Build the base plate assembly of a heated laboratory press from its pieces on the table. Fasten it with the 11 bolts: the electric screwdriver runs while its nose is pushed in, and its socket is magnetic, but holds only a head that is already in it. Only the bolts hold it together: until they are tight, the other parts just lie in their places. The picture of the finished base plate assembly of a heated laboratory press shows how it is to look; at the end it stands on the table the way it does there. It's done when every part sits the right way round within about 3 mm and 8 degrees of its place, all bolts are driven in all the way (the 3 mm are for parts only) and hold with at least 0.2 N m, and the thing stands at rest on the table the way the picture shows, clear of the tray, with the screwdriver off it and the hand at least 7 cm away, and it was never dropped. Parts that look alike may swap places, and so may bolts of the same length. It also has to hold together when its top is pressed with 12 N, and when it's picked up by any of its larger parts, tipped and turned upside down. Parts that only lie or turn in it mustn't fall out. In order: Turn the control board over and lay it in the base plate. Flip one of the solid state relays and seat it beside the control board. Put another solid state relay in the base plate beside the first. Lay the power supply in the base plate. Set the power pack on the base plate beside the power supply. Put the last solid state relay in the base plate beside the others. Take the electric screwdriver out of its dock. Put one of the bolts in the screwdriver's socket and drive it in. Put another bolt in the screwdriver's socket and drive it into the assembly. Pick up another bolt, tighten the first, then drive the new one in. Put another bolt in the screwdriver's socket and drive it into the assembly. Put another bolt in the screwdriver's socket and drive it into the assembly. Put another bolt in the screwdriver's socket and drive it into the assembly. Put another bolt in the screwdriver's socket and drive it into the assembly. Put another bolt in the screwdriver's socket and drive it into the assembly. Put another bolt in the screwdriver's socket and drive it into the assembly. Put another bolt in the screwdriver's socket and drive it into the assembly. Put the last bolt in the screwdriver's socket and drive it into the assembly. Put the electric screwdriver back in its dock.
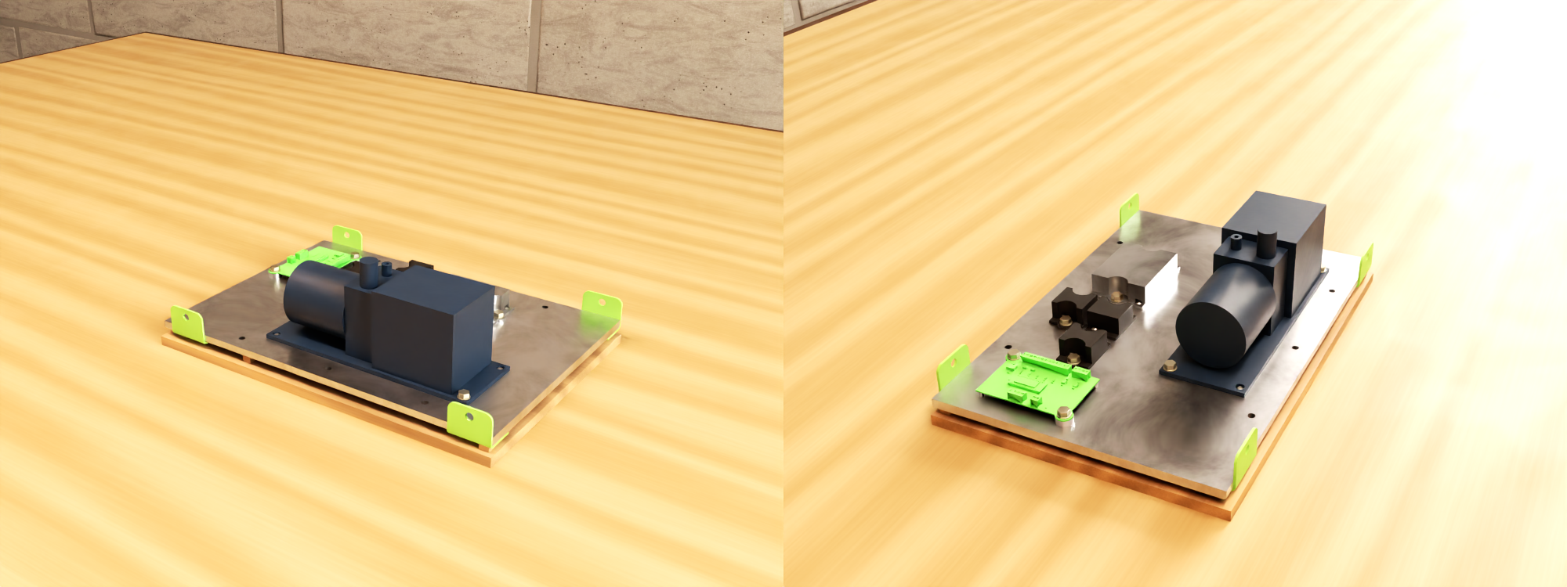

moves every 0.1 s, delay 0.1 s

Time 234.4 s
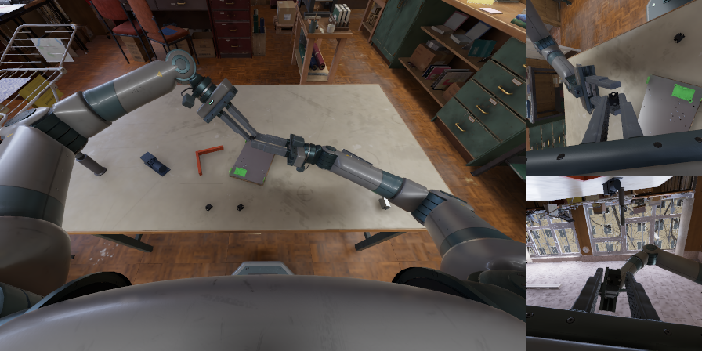C557 R497609359403480514491476403041e628616297 L497607360567571477426567490018e386571323 E499556

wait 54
L499499499
R506501498 L496497500501501501500
R514503496 L491495502502501502500
R524505495503500497500 L489503504504502506500
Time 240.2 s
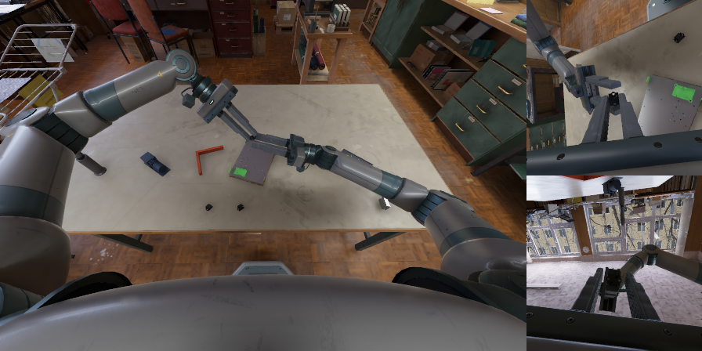C557 R497609359403480513491476403041e628616296 L497607360567571477426566490018e386570323 E499556

R530507494507501493504 L489516505507504510500e505489506
R531508493512502489500 L491529506509506514500
R528509492515502486497 L492536508511507517500
R524509492517502485500 L491538508511507518500
